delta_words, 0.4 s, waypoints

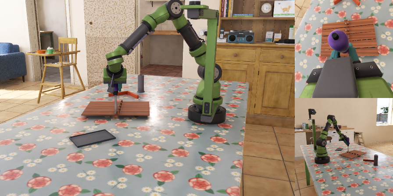R -143 286 1208, -9 69 71, 99 1 11, 30. Camera 426, 0 27 96, 100 0 0

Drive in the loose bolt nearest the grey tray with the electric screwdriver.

R right 1 up 3 away 24 tipnear 11 close 30
